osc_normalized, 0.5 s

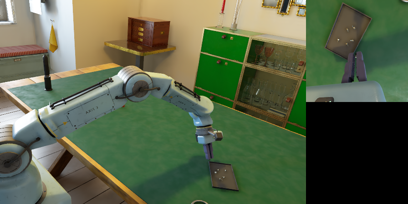R 670 -309 62, -14 -46 -87, -97 25 2, 6. Base. Camera -88 -647 640, 69 60 -42, 68 -73 8

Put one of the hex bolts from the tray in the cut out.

[-0.106, 0.677, 0.004, 0.191, -0.016, -0.238, 1.00, 0.000, 0.000, 0.000]
